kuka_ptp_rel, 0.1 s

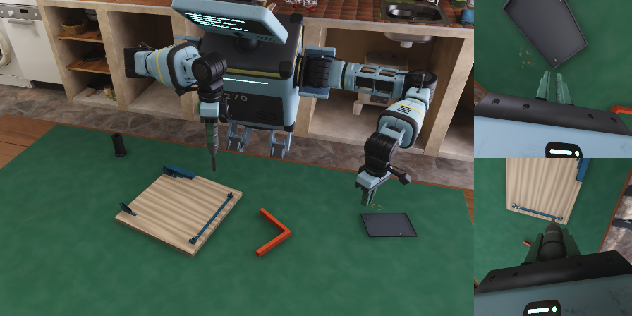R joints 141 10 -86 79 -73 102 -34, 512 -9 287, 0 -3 -100, -97 -26 0, 35. L joints 149 82 -127 109 -89 79 81, 431 469 69, 0 -1 -100, 82 -57 1, 12. Torso joints 345. Base. Camera 1361 321 889, -76 -23 -60, -28 96 -1

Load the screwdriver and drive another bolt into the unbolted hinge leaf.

R: PTP_REL {A1 0.02, A2 0.00, A3 0.01, A4 0.04, A5 0.01, A6 0.00, A7 0.05}
R: GRIP(25.2)
L: PTP_REL {A1 -0.70, A2 -0.06, A3 -0.16, A4 -0.28, A5 -0.28, A6 -0.81, A7 -0.18}
